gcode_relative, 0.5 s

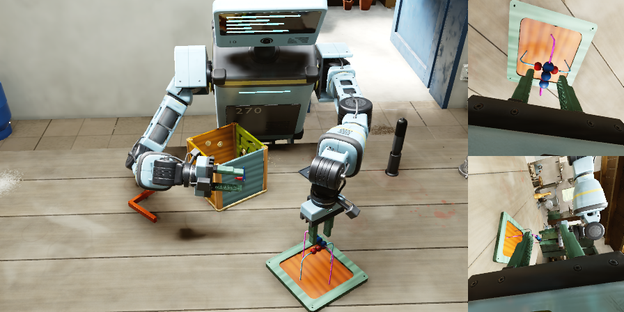R 534 -98 220, 7 99 -11, 1 11 99, 46. L 686 115 146, 0 1 -100, 53 -84 0, 40. Base. Camera 1606 -111 1049, -82 0 -57, 2 100 -2

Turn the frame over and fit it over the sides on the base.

T2 G91 G1 X-0.1 Y-1.1 Z-16.9
